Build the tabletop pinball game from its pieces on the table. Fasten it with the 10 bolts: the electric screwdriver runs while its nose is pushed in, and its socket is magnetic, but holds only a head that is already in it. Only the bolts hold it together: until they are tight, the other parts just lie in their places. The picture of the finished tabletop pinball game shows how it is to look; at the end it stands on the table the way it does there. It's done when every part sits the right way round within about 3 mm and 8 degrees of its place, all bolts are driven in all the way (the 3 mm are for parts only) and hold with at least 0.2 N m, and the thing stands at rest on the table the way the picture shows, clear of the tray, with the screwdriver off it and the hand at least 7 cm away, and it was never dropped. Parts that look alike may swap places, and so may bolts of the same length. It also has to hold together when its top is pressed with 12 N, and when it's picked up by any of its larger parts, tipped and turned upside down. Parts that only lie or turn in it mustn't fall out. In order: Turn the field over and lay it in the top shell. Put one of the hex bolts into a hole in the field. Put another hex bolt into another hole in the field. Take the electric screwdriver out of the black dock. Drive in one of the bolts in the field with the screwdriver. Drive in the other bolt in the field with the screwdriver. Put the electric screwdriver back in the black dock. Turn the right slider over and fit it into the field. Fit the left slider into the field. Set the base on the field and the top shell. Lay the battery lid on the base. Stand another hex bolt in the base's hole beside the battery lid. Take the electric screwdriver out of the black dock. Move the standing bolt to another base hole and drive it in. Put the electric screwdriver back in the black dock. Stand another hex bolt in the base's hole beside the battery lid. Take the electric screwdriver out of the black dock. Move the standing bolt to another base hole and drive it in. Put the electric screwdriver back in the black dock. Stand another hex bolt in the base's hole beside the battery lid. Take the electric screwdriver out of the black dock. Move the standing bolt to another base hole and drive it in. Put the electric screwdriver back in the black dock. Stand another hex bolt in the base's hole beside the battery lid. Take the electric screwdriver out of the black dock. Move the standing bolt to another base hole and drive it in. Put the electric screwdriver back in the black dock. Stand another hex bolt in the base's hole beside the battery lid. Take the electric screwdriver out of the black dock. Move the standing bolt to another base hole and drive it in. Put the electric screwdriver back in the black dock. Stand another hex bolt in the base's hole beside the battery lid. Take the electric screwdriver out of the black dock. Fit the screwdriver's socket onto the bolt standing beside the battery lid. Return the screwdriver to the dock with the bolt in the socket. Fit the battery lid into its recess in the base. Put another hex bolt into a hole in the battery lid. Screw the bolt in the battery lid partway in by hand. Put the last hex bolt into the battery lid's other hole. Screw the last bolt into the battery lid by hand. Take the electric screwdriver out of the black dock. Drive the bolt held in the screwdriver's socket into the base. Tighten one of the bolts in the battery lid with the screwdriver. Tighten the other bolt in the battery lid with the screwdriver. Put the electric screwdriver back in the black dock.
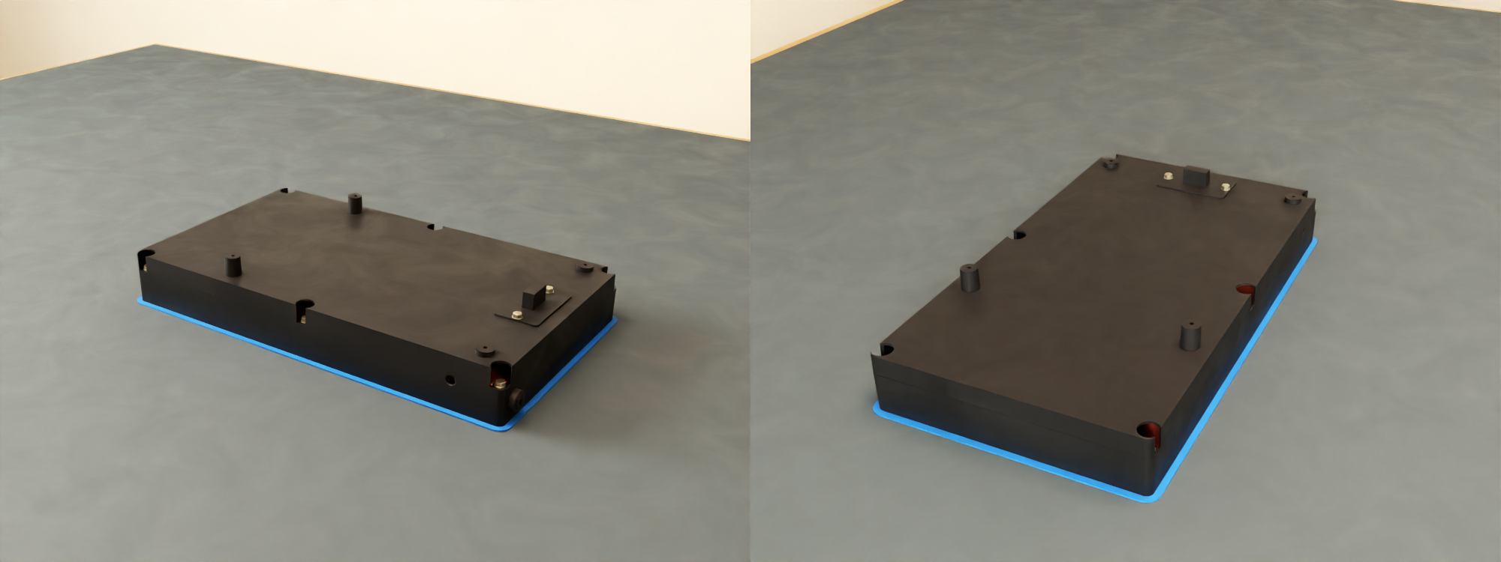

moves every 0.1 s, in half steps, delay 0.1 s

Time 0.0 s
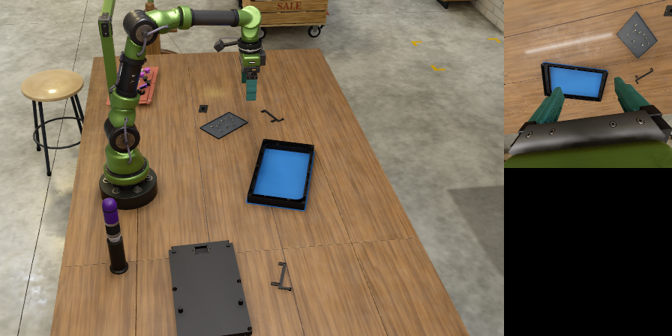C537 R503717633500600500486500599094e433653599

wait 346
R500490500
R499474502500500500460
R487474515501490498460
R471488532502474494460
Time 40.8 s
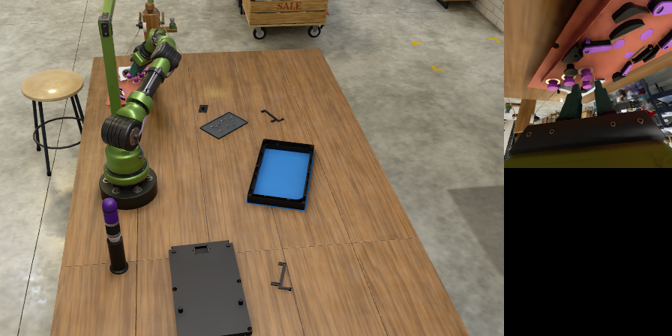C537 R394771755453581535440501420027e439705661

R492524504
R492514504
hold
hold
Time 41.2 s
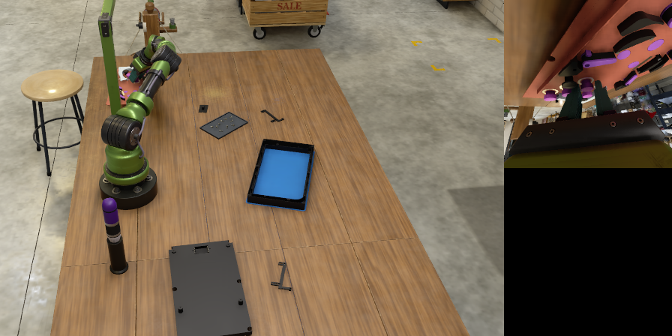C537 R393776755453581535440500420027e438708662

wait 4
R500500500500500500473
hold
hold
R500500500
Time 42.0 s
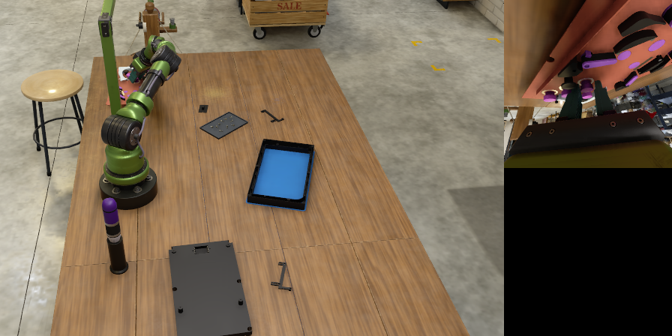C537 R393776755453581536440501420022e438708663

hold
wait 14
R500494500
R500480500
R501462496
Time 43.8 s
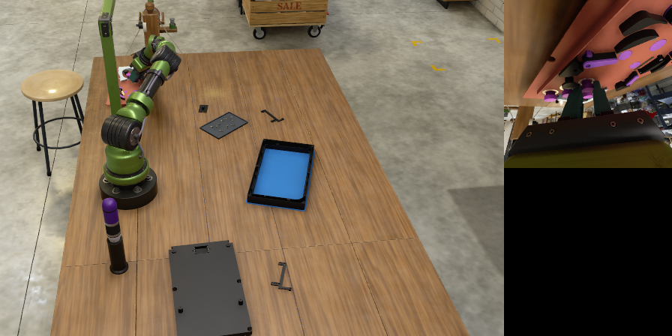C537 R393776755453581536440501420022e438708662

R507446485500502500500
R517444466500506500500
R531458443500512500500
R541478427497514501500
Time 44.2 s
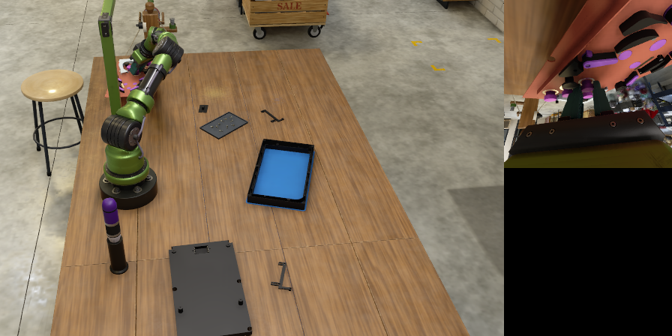C537 R396765750455581538437501422022e441699658

R542496421497514501500
R539514426500512500500
R532532439500510500500
R523542455498508499500
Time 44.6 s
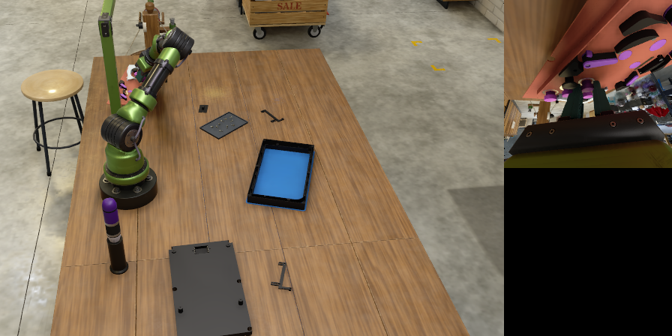C537 R405766734459581543430501429022e451685645

R514546475
R505542491
R501532498
R499518497
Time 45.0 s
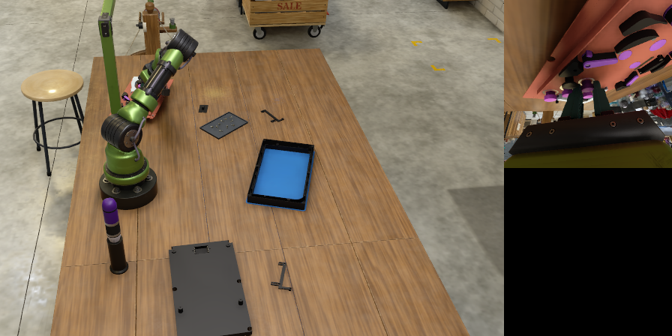C537 R407775730460581543428501431022e454686643

hold
hold
R500500500
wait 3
R500502500500500500514
R500502500500500500504
hold
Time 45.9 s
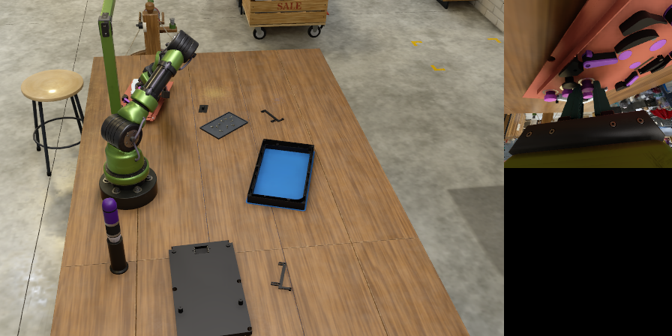C537 R407776729460581543428501431022e454687644

hold
hold
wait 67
R500494500
R499480502
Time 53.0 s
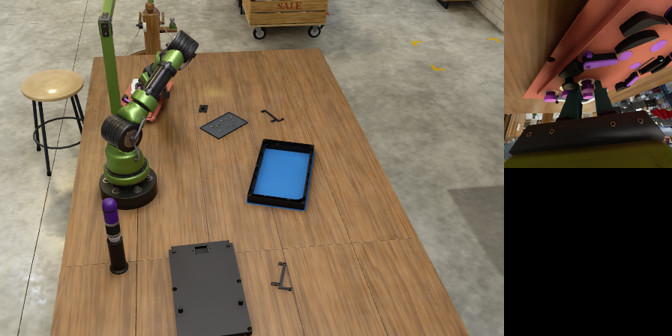C537 R407777729460581543428501431026e454687644

R501464498497502501540
R504448487493502502540
R511440472485502506540e513474466
R518442451475502513540
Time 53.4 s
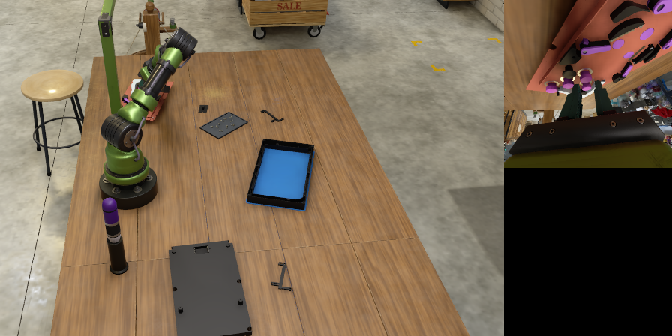C537 R407769728460582541427499432032e453683641

R524448438465504516540
R525458437462506521534
R524470445460508525500
R525482456462508528500
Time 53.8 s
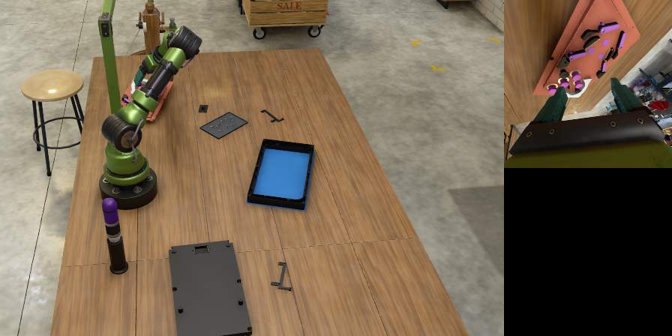C537 R412758716451584524426475437089e458679633

R526490464463510530500
R526492473464512533500
R525492483465514535500
R525494495469516536500
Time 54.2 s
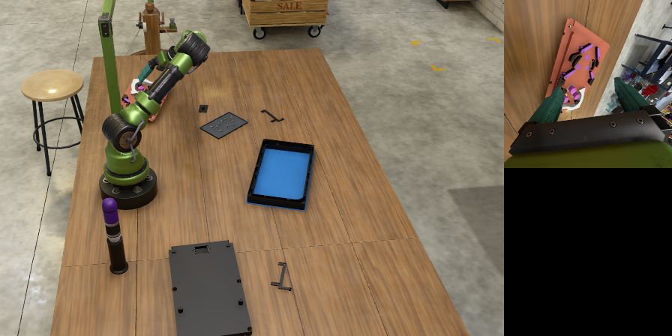C537 R418755708434575505431443455094e464684632

R525494506471518539500
R526494517472520541500
R529498526476522543500
R530504537479522544500
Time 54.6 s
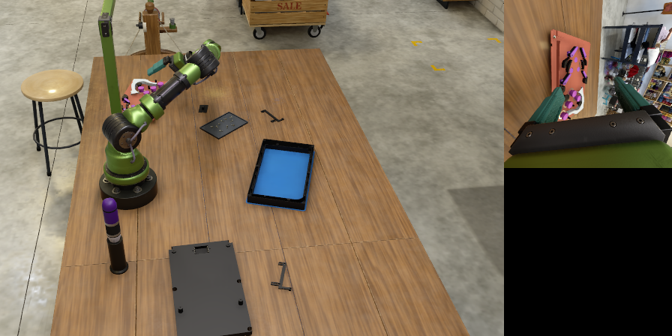C537 R424753709416554500447417479094e470696635

R529512545482524543500
R527524547486522537500
R521536540490518530500
R505544525494512517500
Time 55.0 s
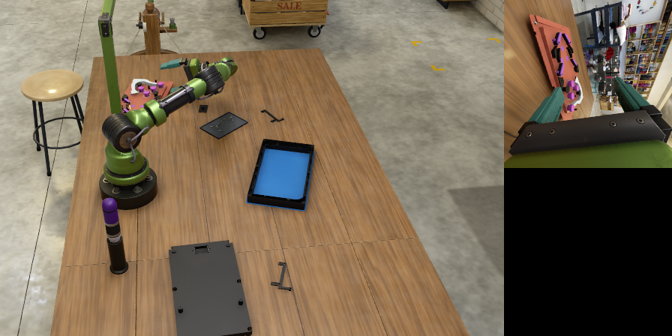C537 R430756718404525510474403499094e473714640

R494544511
R494534504
R496522501500500500500
R498510499
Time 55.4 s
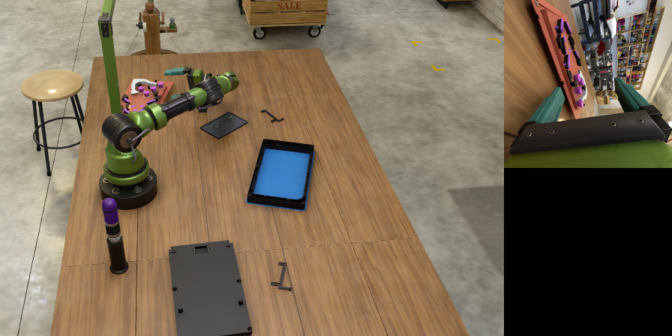C537 R430764721403518515482402503094e473723643

R500504500
hold
hold
hold
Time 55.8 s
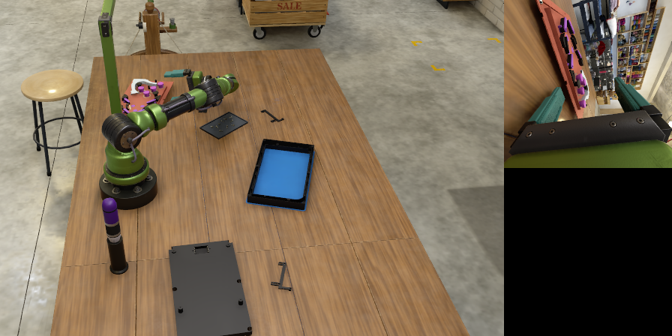C537 R430766721403518515482402503094e473724643

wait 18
R498502499
R492504499
R485508499
R479508500
R476504503
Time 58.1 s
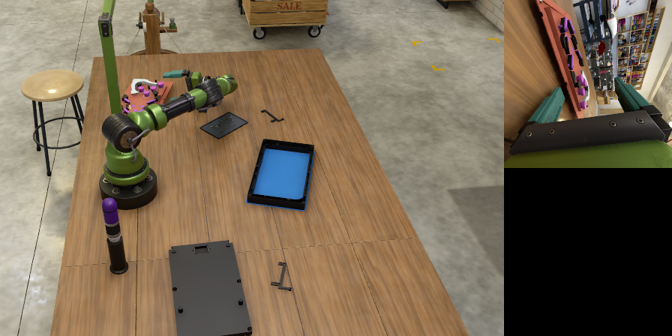C537 R428767721403518515482402503094e473724643

R476500503
R478500503
R478500503
R480502504
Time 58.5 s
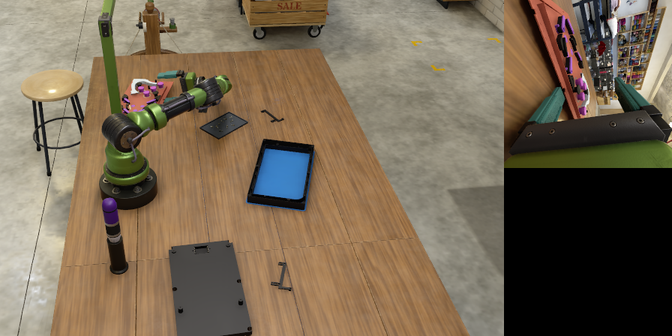C537 R423767722403518515482402503094e472724643

R484502503
R487500502
R491500501
R496500501
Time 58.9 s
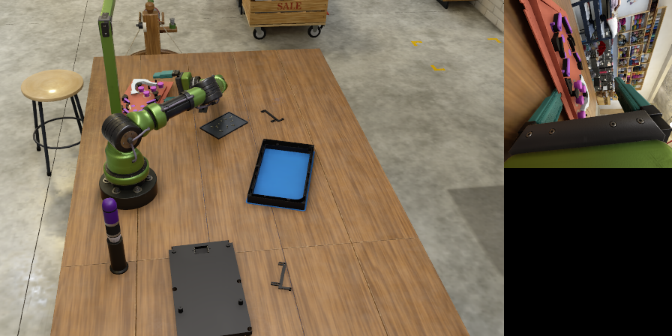C537 R419767722403518515482402503094e472723644

hold
hold
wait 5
R500500500500500500486
R500500500501500498500
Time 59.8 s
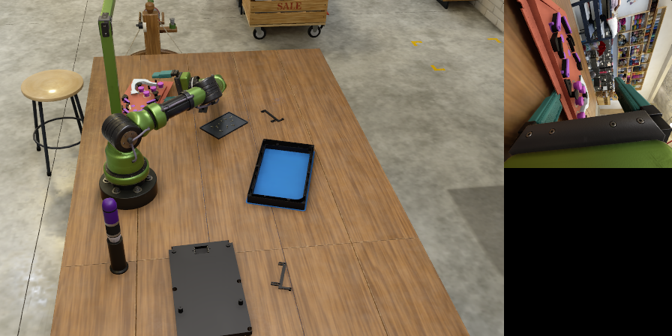C537 R419767722403518515482402503094e471723644

R501502498499500496471
R501502498498500493500
R500500500498500493466
R500500500500500494500
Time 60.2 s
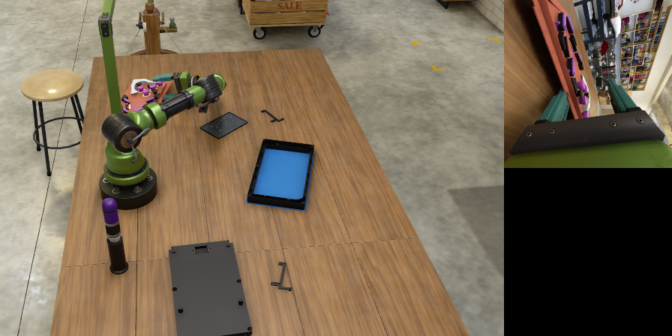C537 R419768722403522515479402503063e472722644

R500500500500500494481
R500500500500500494500
R500500500499500496485
R500500500499500496500
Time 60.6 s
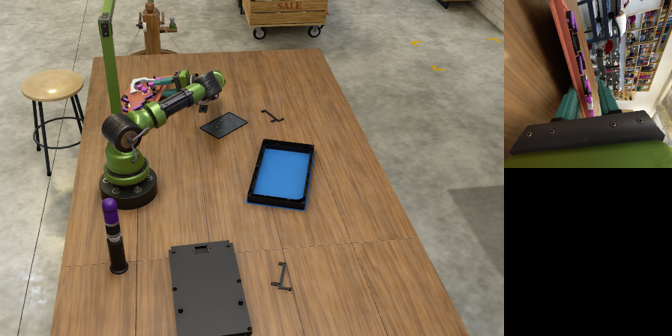C537 R419768722405526514474403503030e471719644

R500500500498500493486
R500500500498500493500
R500500500499500496493
R503502499499500496493
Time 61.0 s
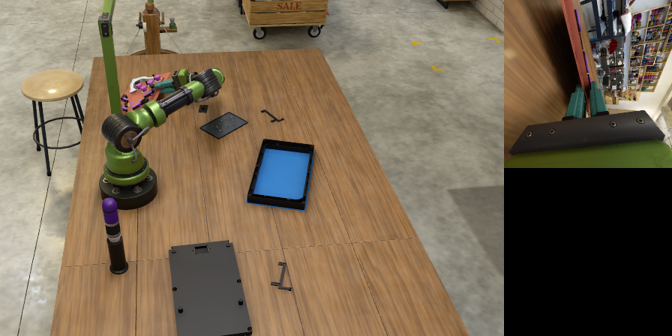C537 R419768722406530514470405504014e471717644

R503502499499500496493
hold
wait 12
R500498500
R500486500
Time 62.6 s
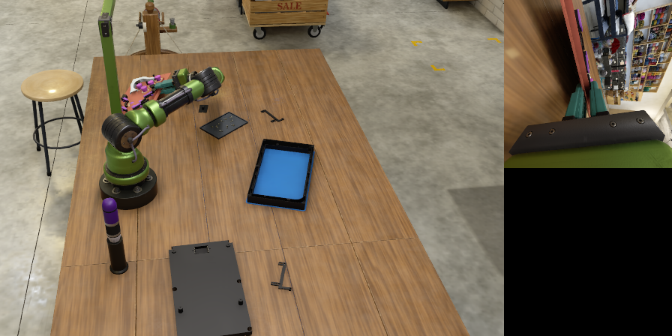C537 R419768722406532514468405505013e471716644

R499468502
R499458502
R500458500497500501500
R499456497491502503500
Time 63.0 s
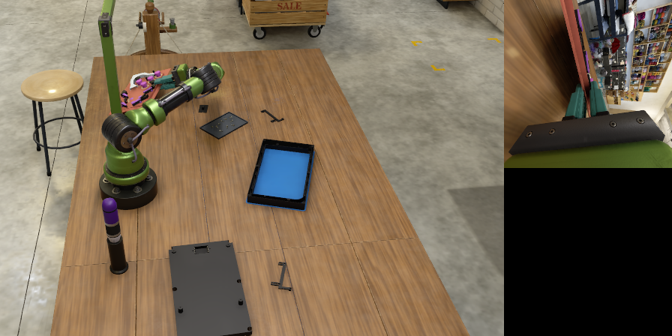C537 R419763722407533514467406505013e470712643

R496452499486504504500
R498452499482508505500
R498452499475510505500
R501454498468510507500
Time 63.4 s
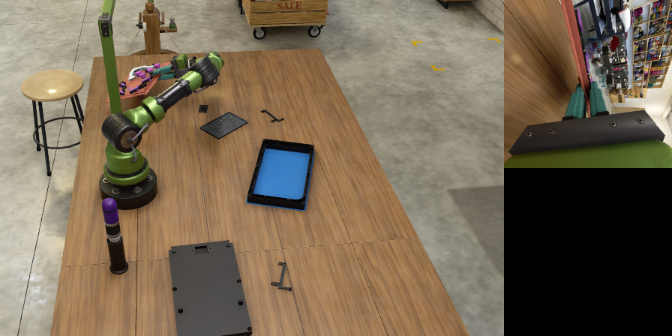C537 R419753722407533514469406515013e469705641

R501452498464512507500
R501454498460514508500
R499458497455514509500
R499458497451516509500
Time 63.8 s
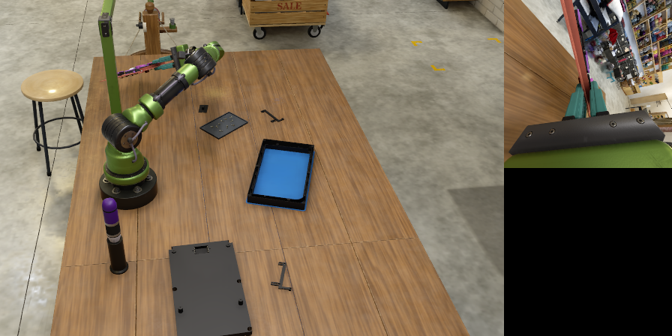C537 R419743722407533514476413543013e466697640

R499458497449518509500
R497460497446520510500
R499466496442520511500
R501472496440520510500
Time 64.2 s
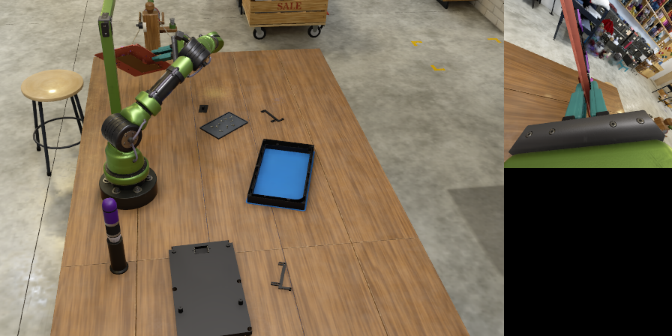C537 R418734721407533514489436576013e462690640

R501476498440520510500
R499480497437522511500
R499484496436522511500
R499492496436522511500
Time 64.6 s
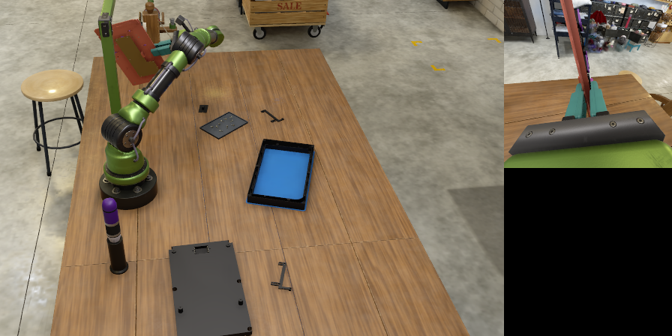C537 R419728720406533514506477597013e458685640

R499498497436522511500
R499502496436522511500
R499506496437522511500
R501514496437522511500
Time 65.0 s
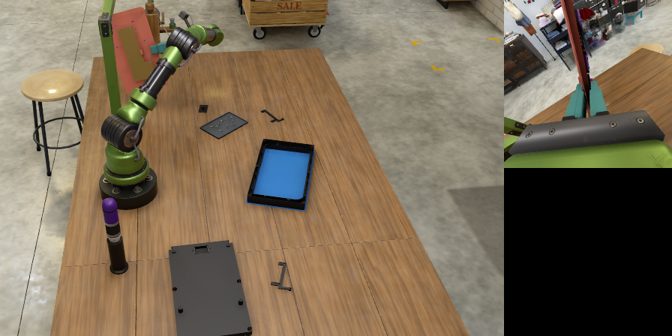C537 R418728719406533514523527594013e454682640

R499520496440522510500
R501524496443520509500
R501526498444520509500
R501532498446518510500
